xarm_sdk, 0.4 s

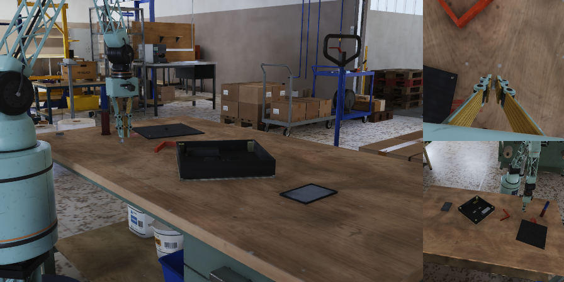R 532 -211 50, 0 0 -100, -70 71 0, 12. Base. Camera -1205 -882 419, 96 15 -22, 16 -99 0
arm.set_servo_cartesian([531.6, -211.1, 49.6, 180.0, -0.1, -135.6])
arm.set_gripper_position(58)
base.move(0.0, 0.0, 0.0)

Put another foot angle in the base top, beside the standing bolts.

arm.set_servo_cartesian([541.6, -200.0, 34.3, 180.0, -0.1, -135.6])
